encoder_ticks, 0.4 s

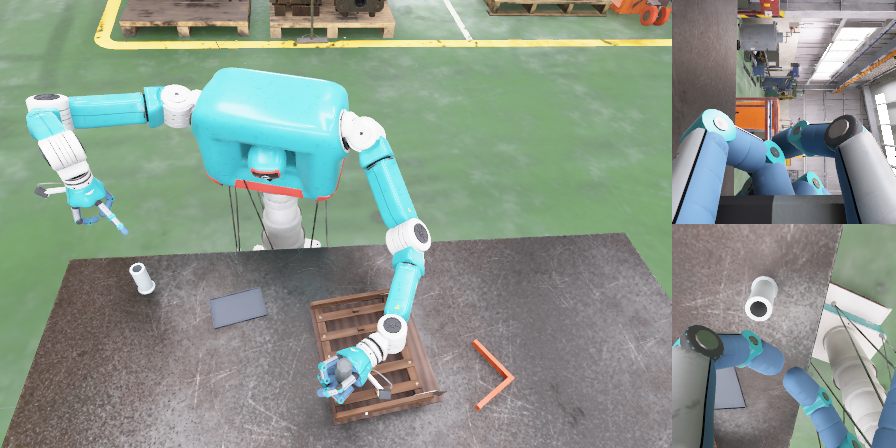R joints 83 76 -54 105 -76 105 72, 440 -326 269, 1 1 -100, -93 37 0, 6, tips 0 -10 111, 96 0 109, 0 9 111, -96 0 109. L joints 49 41 -23 57 -46 32 -37, 730 288 194, 78 -63 1, 44 56 70, 0, tips 0 -1 113, 5 0 76, 0 -10 75, -8 0 75. Torso joints 371. Base. Camera 1047 340 1105, -65 -8 -76, -18 98 4
2988,2910,1433,3238,1183,3238,2867,6,0,-10,111,96,0,109,0,9,111,-96,0,109,2600,2511,1784,2702,1521,2407,1628,0,0,-1,113,5,0,76,0,-10,75,-8,0,75,371,0,0,2048

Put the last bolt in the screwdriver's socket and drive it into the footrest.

2988,2911,1433,3238,1183,3237,2866,6,0,-9,111,96,0,109,0,10,111,-96,0,109,2600,2512,1777,2707,1518,2402,1633,0,4,-1,113,20,-3,17,5,-22,18,-21,-5,17,371,0,0,2048
